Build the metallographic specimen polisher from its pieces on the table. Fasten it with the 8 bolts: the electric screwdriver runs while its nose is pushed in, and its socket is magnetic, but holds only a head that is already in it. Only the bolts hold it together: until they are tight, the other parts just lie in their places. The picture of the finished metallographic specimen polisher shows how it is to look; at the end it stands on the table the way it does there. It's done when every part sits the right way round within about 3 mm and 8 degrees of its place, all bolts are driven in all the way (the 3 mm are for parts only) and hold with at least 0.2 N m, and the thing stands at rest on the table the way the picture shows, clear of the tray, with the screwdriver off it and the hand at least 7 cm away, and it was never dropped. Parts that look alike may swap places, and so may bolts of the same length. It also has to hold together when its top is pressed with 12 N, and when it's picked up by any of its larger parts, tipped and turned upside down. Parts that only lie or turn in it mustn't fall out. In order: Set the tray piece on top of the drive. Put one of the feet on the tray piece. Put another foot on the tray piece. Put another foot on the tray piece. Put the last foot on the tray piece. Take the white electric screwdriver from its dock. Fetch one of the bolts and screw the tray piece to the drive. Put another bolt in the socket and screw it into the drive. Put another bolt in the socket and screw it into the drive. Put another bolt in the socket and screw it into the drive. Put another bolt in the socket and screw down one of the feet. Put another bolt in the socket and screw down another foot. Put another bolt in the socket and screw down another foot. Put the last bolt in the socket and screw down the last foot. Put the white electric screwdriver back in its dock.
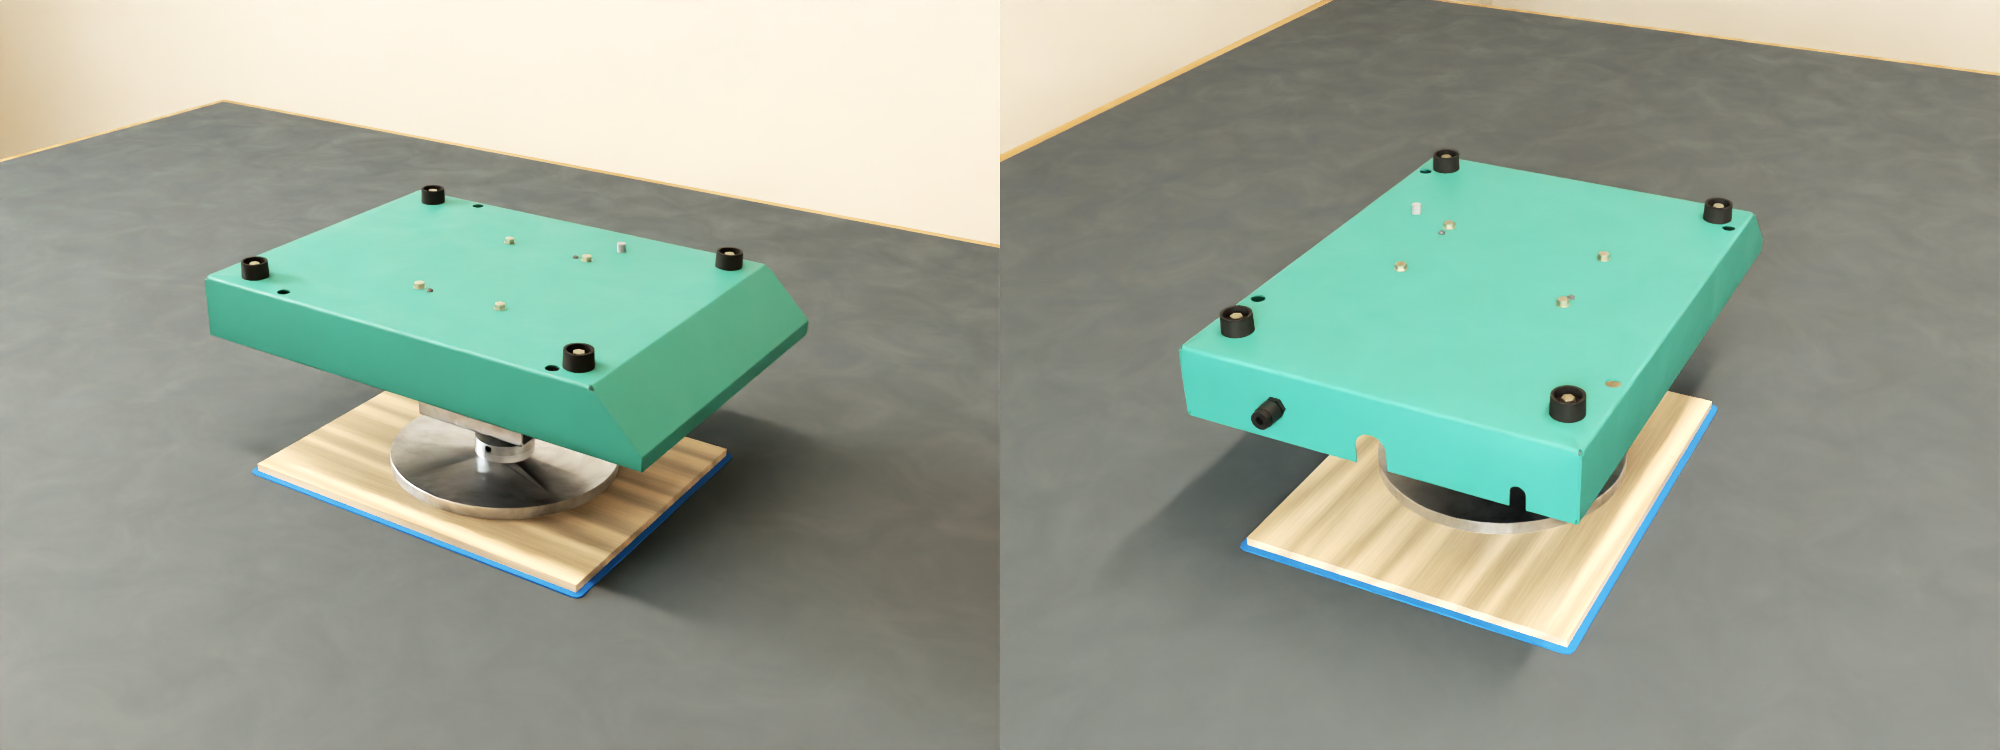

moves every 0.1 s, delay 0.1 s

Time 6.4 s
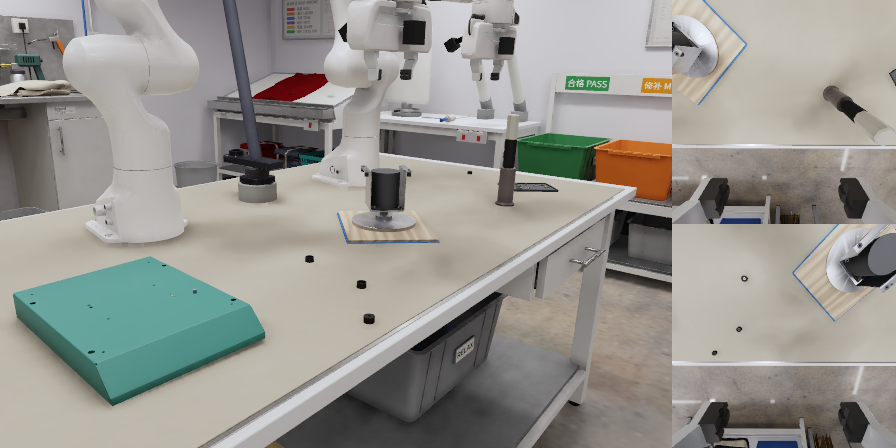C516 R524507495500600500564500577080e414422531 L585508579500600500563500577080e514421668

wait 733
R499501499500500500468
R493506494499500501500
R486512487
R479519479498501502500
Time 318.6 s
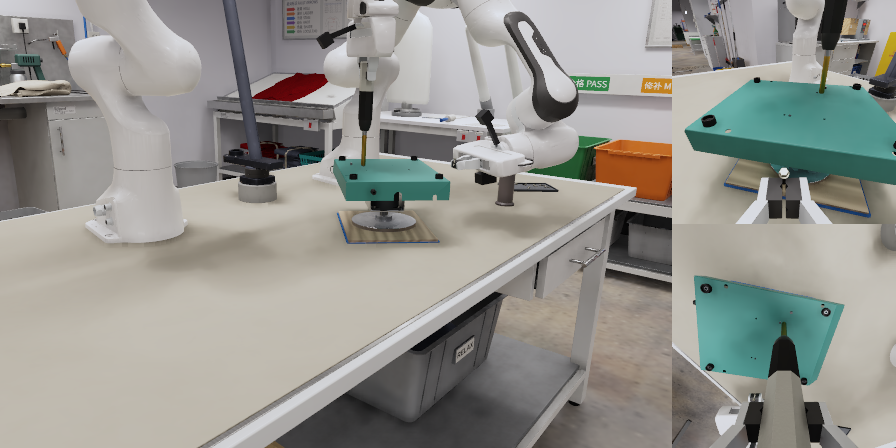C516 R517508554501600501471500596028e416429494 L565552550405514472471500596002e563453619

R499495500
R499486500e496499501
R500476500
R508471500
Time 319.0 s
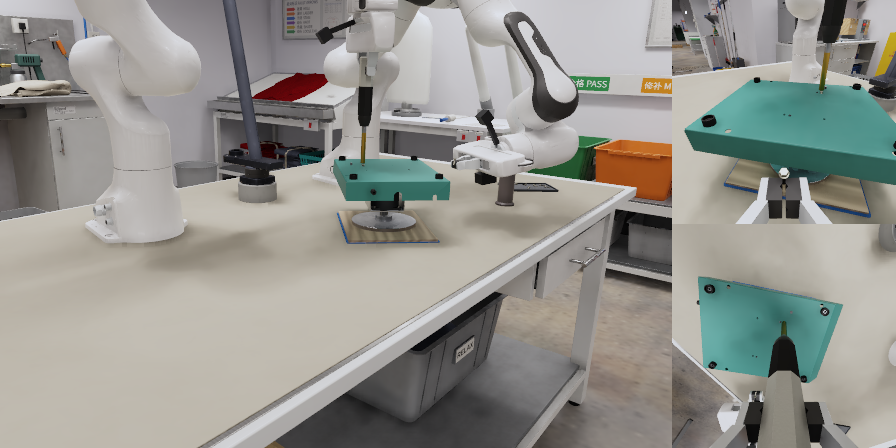C516 R516505554501600500472500596028e415429494 L565552550405514472472500596002e563453619

R521475498
R535484498
R546493497
R545497497
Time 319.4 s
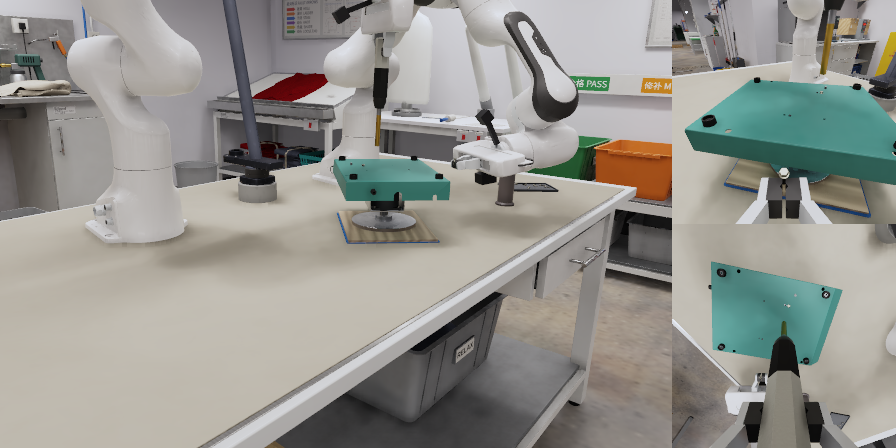C516 R527496554499600500471500596028e418428499 L565552550405514472471500596002e563453619

R536499497e515494544
R528498497
R526497498499500498500
R528496497500500497500e523509493
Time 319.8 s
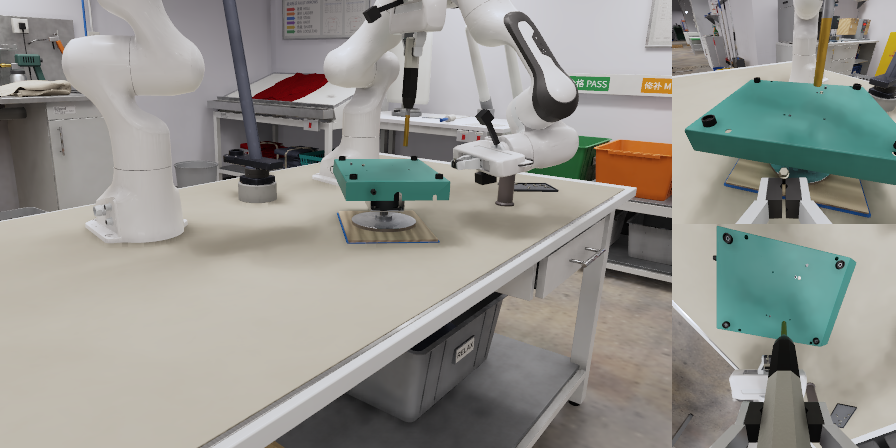C516 R541496552499600500471500596028e426425517 L565552550405514472471500596002e563453619

R537497496
R545499494
R544501496
R535502497
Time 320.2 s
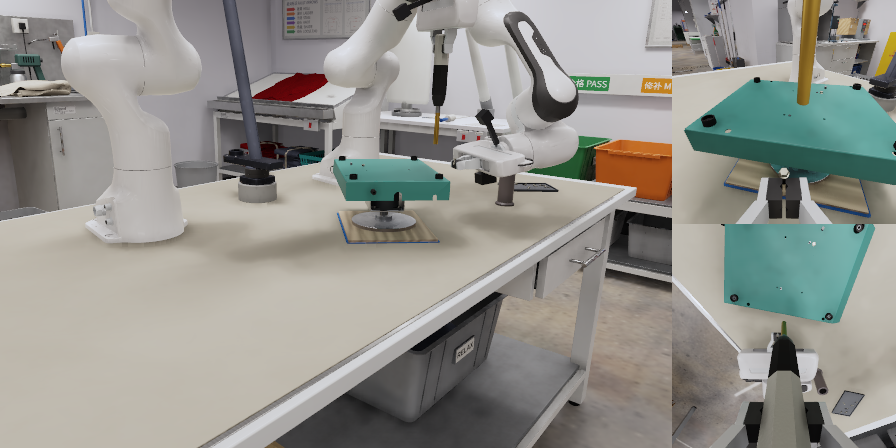C516 R557494551501600500471500596027e441432511 L565552550405514472471500596002e563453619

R521504498
R509506499
R503505500
R501503500
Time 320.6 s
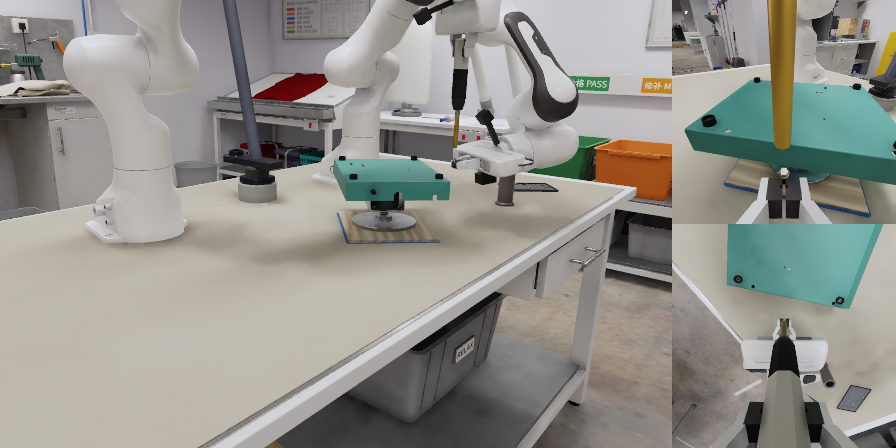C516 R565497550502600500471500596028e451439509 L565552550405514472471500596002e563453619

R501501500
hold
R500500500
hold
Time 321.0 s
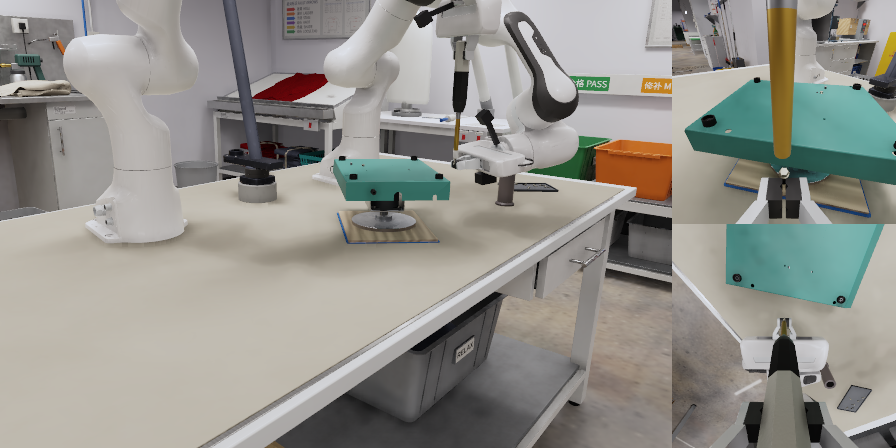C516 R565497550502600500471500596028e451439509 L565552550405514472472500596002e563453619

hold
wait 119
L500497500
L500494500
L501492500
